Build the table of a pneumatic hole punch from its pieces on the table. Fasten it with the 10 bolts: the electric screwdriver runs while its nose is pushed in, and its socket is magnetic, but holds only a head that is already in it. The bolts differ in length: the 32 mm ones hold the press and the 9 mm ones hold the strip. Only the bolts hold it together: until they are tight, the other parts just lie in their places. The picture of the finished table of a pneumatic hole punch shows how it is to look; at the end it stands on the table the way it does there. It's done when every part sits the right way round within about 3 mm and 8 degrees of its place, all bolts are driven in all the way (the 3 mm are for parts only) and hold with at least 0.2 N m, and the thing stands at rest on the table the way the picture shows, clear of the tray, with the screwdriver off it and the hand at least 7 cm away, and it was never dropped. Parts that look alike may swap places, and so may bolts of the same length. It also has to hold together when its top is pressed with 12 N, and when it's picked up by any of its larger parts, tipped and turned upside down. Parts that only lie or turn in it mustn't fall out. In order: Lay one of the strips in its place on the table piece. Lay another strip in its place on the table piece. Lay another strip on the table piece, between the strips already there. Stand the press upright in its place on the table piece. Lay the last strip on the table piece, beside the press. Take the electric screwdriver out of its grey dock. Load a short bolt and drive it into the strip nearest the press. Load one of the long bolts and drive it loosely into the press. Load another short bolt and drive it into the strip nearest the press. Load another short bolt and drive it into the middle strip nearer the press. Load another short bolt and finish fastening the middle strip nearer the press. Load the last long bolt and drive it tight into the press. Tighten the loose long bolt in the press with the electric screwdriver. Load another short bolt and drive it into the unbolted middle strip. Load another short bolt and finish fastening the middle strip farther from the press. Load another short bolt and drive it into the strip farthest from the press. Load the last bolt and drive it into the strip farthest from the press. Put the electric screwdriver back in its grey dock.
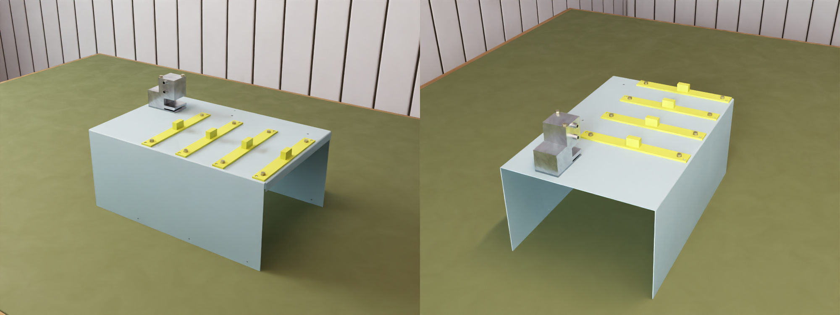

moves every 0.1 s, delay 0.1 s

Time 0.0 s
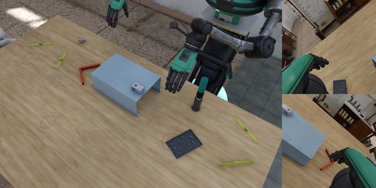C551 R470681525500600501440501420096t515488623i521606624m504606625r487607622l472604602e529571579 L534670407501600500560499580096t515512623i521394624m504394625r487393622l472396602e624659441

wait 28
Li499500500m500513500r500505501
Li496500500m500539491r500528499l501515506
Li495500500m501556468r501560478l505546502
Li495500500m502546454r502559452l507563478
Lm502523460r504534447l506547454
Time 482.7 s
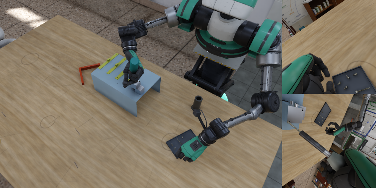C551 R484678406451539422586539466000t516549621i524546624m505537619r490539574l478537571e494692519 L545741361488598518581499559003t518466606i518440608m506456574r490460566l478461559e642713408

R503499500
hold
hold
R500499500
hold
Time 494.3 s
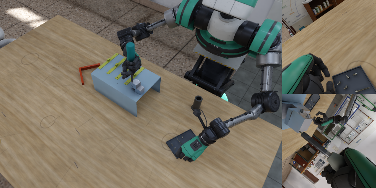C551 R482678418454511412588516455000t516549621i524546624m505537619r490539574l478537571e498711538 L545741361488598518581499559003t518466606i518440608m506456574r490460566l478461559e642713408

hold
hold
Re504508498
hold
hold
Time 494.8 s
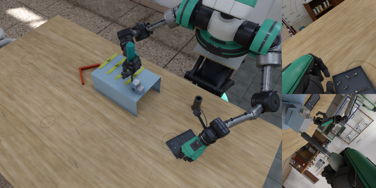C551 R482678418454511412588516455000t516549621i524546624m505537619r490539574l478537571e499711538 L545741361488598518581499559003t518466606i518440608m506456574r490460566l478461559e642713408

hold
hold
hold
hold
hold
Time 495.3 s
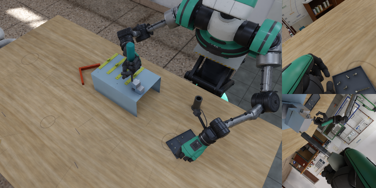C551 R482678418454511412588516455000t516549621i524546624m505537619r490539574l478537571e499712537 L545741361488598518581499559003t518466606i518440608m506456574r490460566l478461559e642713408

hold
hold
hold
hold
hold
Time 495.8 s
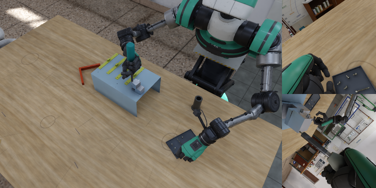C551 R482678418454511412588516455000t516549621i524546624m505537619r490539574l478537571e499712537 L545741361488598518581499559003t518466606i518440608m506456574r490460566l478461559e642713408

hold
hold
hold
hold
hold
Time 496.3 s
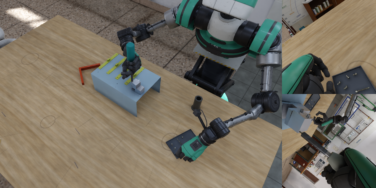C551 R482678418454511412588516455000t516549621i524546624m505537619r490539574l478537571e499712537 L545741361488598518581499559003t518466606i518440608m506456574r490460566l478461559e642713408

hold
hold
hold
hold
hold
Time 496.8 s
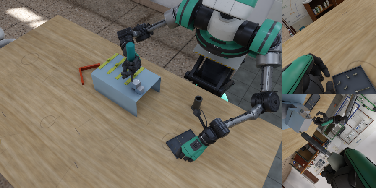C551 R482678418454511412588516455000t516549621i524546624m505537619r490539574l478537571e499712537 L545741361488598518581499559003t518466606i518440608m506456574r490460566l478461559e642713408

hold
hold
hold
hold
hold
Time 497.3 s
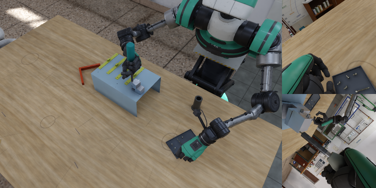C551 R482678418454511412588516455000t516549621i524546624m505537619r490539574l478537571e499712537 L545741361488598518581499559003t518466606i518440608m506456574r490460566l478461559e642713408

R500501499
R500499499
R500498499
R500498499
R500498500
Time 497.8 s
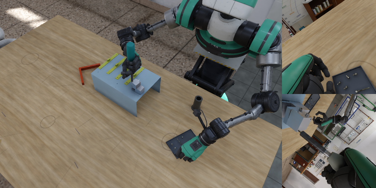C551 R482677418454511412588516456000t516549621i524546624m505537619r490539574l478537571e499712537 L545741361488598518581499559003t518466606i518440608m506456574r490460566l478461559e642713408

hold
R500499500t514528482
R501500500
hold
hold
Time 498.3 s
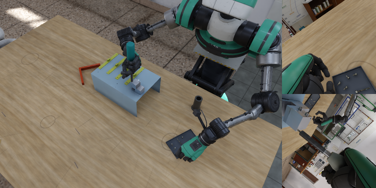C551 R482677418454510412588516456000t516549621i524546624m505537619r490539574l478537571e499712537 L545741361488598518581499559003t518466606i518440608m506456574r490460566l478461559e642713408

R500501500
hold
hold
R500501500
hold
R500502500
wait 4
R500499500501500500500
R500499500500500500500
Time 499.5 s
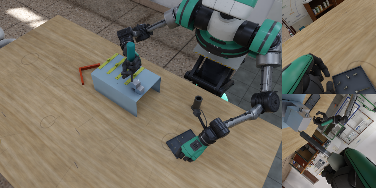C551 R482677418454510412588516456000t516549621i524546624m505537619r490539574l478537571e499712537 L545741361488598518581499559003t518466606i518440608m506456574r490460566l478461559e642713408

hold
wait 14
R500499500
R501498499
hold
R502498498
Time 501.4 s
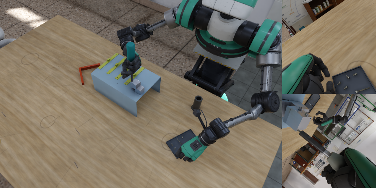C551 R482677418454511412588516456000t516549621i524546624m505537619r490539574l478537571e499711536 L545741361488598518581499559003t518466606i518440608m506456574r490460566l478461559e642713408

hold
hold
R500499501
hold
R500500500
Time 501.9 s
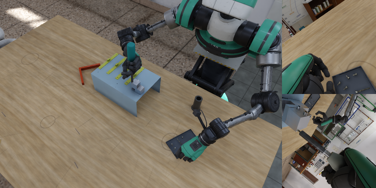C551 R482677417454510412588516456000t516549621i524546624m505537619r490539574l478537571e499712536 L545741361488598518581499559003t518466606i518440608m506456574r490460566l478461559e642713408

hold
hold
hold
R500501500
hold
hold
hold
hold
R500499500
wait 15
R501500500
R501502500
R501503500
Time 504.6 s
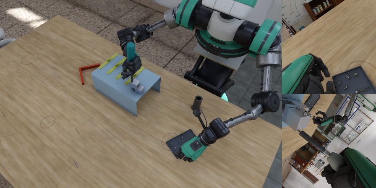C551 R482677417454510412588516456000t516549621i524546624m505537619r490539574l478537571e499712536 L545741361488598518581499559003t518466606i518440608m506456574r490460566l478461559e642713408

R500503500i490476485
R500503500
R500504500
hold
hold
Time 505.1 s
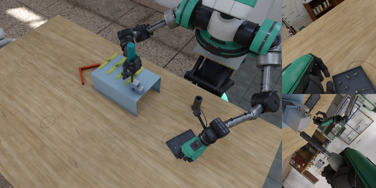C551 R482677417454510412588516456000t516549621i524546624m505537619r490539574l478537571e499712536 L545741361488598518581499559003t518466606i518440608m506456574r490460566l478461559e642713408

R500503500
R500504500
R500504500499500500500
hold
hold
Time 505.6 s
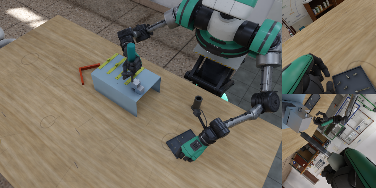C551 R483678417454511412588516456000t516549621i524546624m505537619r490539574l478537571e499712536 L545741361488598518581499559003t518466606i518440608m506456574r490460566l478461559e642713408

R500504499
hold
hold
hold
hold
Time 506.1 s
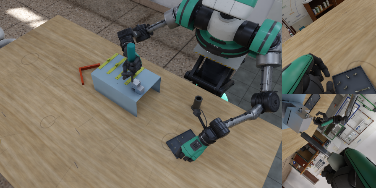C551 R483678417454511412588516456000t516549621i524546624m505537619r490539574l478537571e499712536 L545741361488598518581499559003t518466606i518440608m506456574r490460566l478461559e642713408

hold
hold
hold
hold
hold
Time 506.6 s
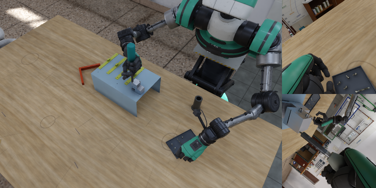C551 R483678417454511412588516456000t516549621i524546624m505537619r490539574l478537571e499712536 L545741361488598518581499559003t518466606i518440608m506456574r490460566l478461559e642713408

hold
hold
hold
hold
Re505509497
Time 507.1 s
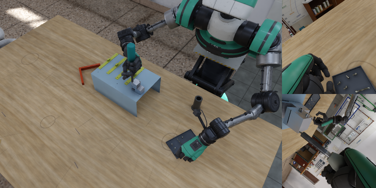C551 R483678417454511412588516456000t516549621i524546624m505537619r490539574l478537571e499712536 L545741361488598518581499559003t518466606i518440608m506456574r490460566l478461559e642713408

hold
hold
hold
R500504499
hold
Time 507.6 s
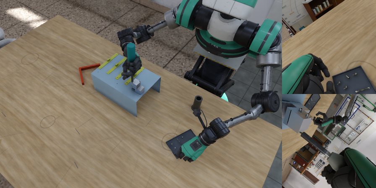C551 R483678417454511412588516456000t516549621i524546624m505537619r490539574l478537571e500713535 L545741361488598518581499559003t518466606i518440608m506456574r490460566l478461559e642713408

hold
hold
hold
hold
hold
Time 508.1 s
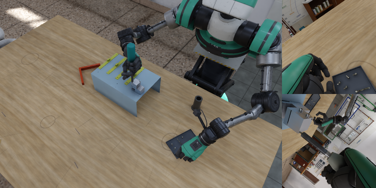C551 R483678417454511412588516456000t516549621i524546624m505537619r490539574l478537571e500713535 L545741361488598518581499559003t518466606i518440608m506456574r490460566l478461559e642713408

hold
hold
hold
hold
hold
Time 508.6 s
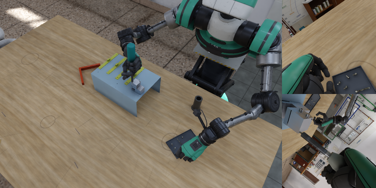C551 R482678417454511412588516456000t516549621i524546624m505537619r490539574l478537571e500713535 L545741361488598518581499559003t518466606i518440608m506456574r490460566l478461559e642713408

hold
hold
hold
hold
hold
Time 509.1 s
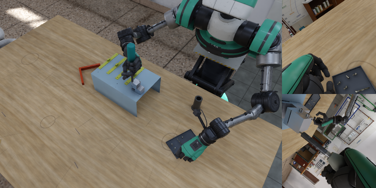C551 R483678417454511412588516456000t516549621i524546624m505537619r490539574l478537571e500713535 L545741361488598518581499559003t518466606i518440608m506456574r490460566l478461559e642713408

hold
hold
hold
hold
hold
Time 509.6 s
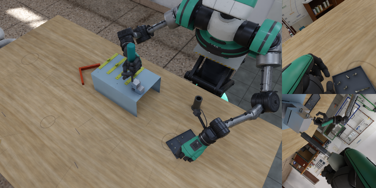C551 R483678417454511412588516456000t516549621i524546624m505537619r490539574l478537571e500713535 L545741361488598518581499559003t518466606i518440608m506456574r490460566l478461559e642713408

hold
hold
hold
hold
Ri490475484
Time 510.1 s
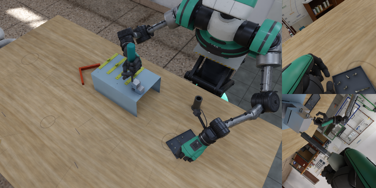C551 R483678417454511412588516456000t516549621i524546624m505537619r490539574l478537571e500713535 L545741361488598518581499559003t518466606i518440608m506456574r490460566l478461559e642713408

hold
hold
Ri490475485
hold
hold
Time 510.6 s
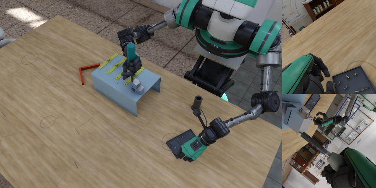C551 R483678417454511412588516456000t516549621i524546624m505537619r490539574l478537571e500713535 L545741361488598518581499559003t518466606i518440608m506456574r490460566l478461559e642713408

hold
hold
hold
hold
hold
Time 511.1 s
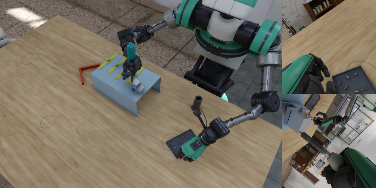C551 R483678417454511412588516456000t516549621i524547625m505537619r490539573l478537571e500713535 L545741361488598518581499559003t518466606i518440608m506456574r490460566l478461559e642713408

hold
hold
hold
R500502499
R500500499
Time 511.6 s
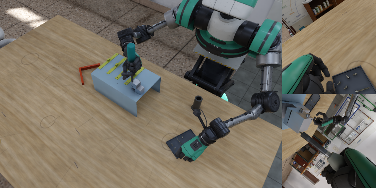C551 R483678417454511412588516456000t516549621i524546624m505537619r490539573l478537571e500713535 L545741361488598518581499559003t518466606i518440608m506456574r490460566l478461559e642713408

R500498499
R499497500
R499498500
hold
hold
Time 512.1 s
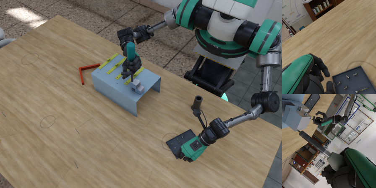C551 R482677417454511412588516456000t516549621i524546624m505537619r490539573l478537571e499713535 L545741361488598518581499559003t518466606i518440608m506456574r490460566l478461559e642713408

hold
R500500500
hold
R500501500
R500501499
R500502499
hold
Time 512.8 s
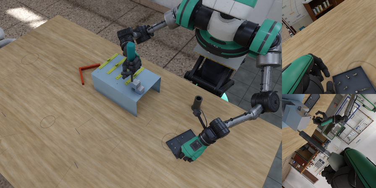C551 R482677417454510412588516456000t516549621i524546624m505537619r490539573l478537571e499713535 L545741361488598518581499559003t518466606i518440608m506456574r490460566l478461559e642713408

hold
hold
hold
hold
hold
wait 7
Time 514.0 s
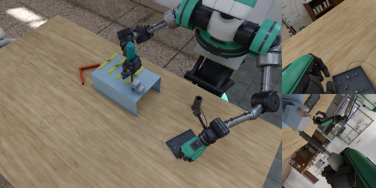C551 R482677417454511412588516456000t516549621i524546624m505537619r490539573l478537571e499713535 L545741361488598518581499559003t518466606i518440608m506456574r490460566l478461559e642713408

hold
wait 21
R500502500
R500503500
hold
R500503499
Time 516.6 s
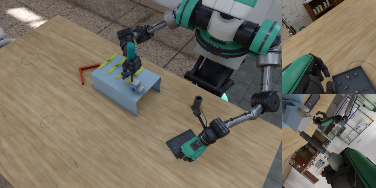C551 R482677417454511412588516456000t516549621i524546624m505537619r490539574l478537571e499713535 L545741361488598518581499559003t518466606i518440608m506456574r490460566l478461559e642713408

hold
R500503499
hold
hold
R500504499
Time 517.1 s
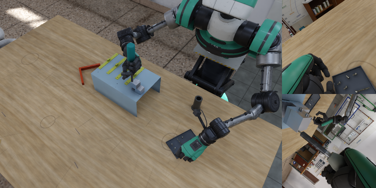C551 R482678417454511412588516456000t516549621i524546624m505537619r490539573l478537571e499713535 L545741361488598518581499559003t518466606i518440608m506456574r490460566l478461559e642713408

hold
hold
hold
R499503499
hold
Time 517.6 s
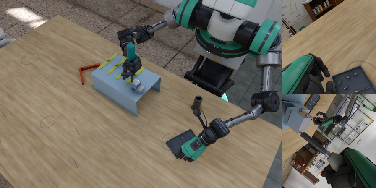C551 R482678417454511412588516456000t516549621i524546624m505537619r490539573l478537571e500713535 L545741361488598518581499559003t518466606i518440608m506456574r490460566l478461559e642713408

hold
hold
R500504499
hold
hold
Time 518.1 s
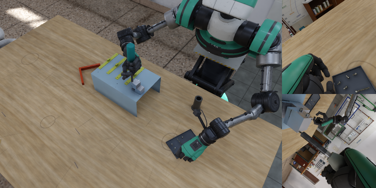C551 R482678417454511412588516456000t516549621i524546624m505537619r490539573l478537571e500713535 L545741361488598518581499559003t518466606i518440608m506456574r490460566l478461559e642713408

hold
hold
hold
hold
hold
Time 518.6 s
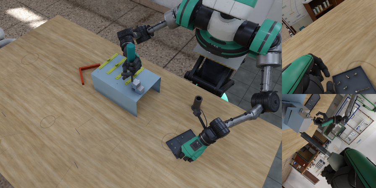C551 R482678417454511412588516456000t516549621i524546624m505537619r490539573l478537571e500713535 L545741361488598518581499559003t518466606i518440608m506456574r490460566l478461559e642713408

hold
hold
Re505507499
hold
hold
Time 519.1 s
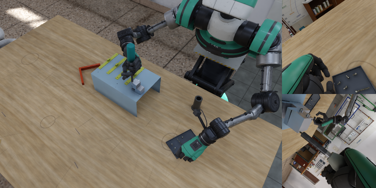C551 R482678417454511412588516456000t516549621i524546624m505537619r490539573l478537571e500714535 L545741361488598518581499559003t518466606i518440608m506456574r490460566l478461559e642713408

R499503499
hold
R499504499
hold
hold
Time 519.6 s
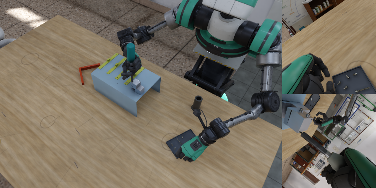C551 R482678417454512412588516456000t516549621i524546624m505537619r490539573l478537571e500714534 L545741361488598518581499559003t518466606i518440608m506456574r490460566l478461559e642713408

R500503499
hold
hold
R499504499
hold
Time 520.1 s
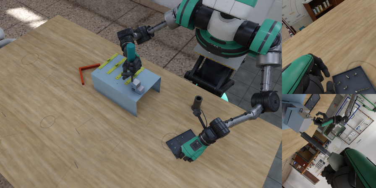C551 R482678417454511412588516456000t516549621i524546624m505537619r490539573l478537571e500714534 L545741361488598518581499559003t518466606i518440608m506456574r490460566l478461559e642713408

R499503499
hold
hold
hold
hold
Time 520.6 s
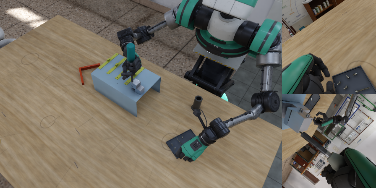C551 R482678417454512412588516456000t516549621i524546624m505537619r490539573l478537571e500714534 L545741361488598518581499559003t518466606i518440608m506456574r490460566l478461559e642713408

hold
hold
hold
hold
hold
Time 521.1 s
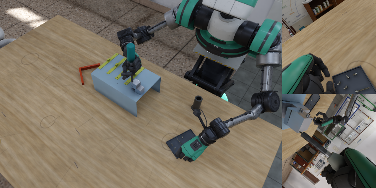C551 R482678417454511412588516456000t516549621i524546624m505537619r490539573l478537571e500714534 L545741361488598518581499559003t518466606i518440608m506456574r490460566l478461559e642713408

hold
hold
hold
hold
hold
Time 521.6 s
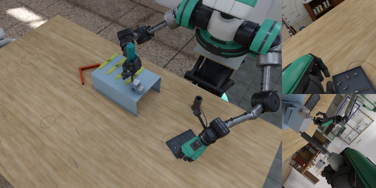C551 R482678417454511412588516456000t516549620i524546624m505537619r490539573l478537571e500714534 L545741361488598518581499559003t518466606i518440608m506456574r490460566l478461559e642713408

hold
hold
hold
hold
hold
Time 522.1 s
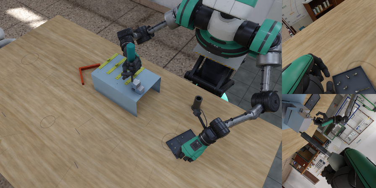C551 R482678417454511412588516456000t516549620i524546624m505537619r490539573l478537571e500714534 L545741361488598518581499559003t518466606i518440608m506456574r490460566l478461559e642713408

hold
hold
hold
hold
hold
